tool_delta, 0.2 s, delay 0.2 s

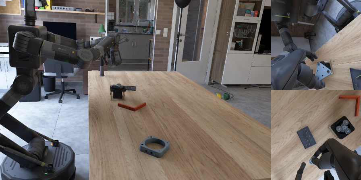R -124 327 1651, -18 61 78, 38 77 -51, 0, tips 15 42 124, 16 53 125, 6 45 63, -11 43 56, -22 42 51. L -163 326 1673, 44 77 -46, 78 -8 62, 75, tips 15 -2 125, 24 -92 126, 6 -91 125, -10 -40 66, -21 -39 60. Base. Camera 536, 2 31 95, 100 -5 0

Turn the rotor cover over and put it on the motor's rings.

R500500500500500500501t502509497i502492497m500500500r500500500l501500500 L500501516498500501500t501500500i500500500m500500500r500500500l500500500 B500500500
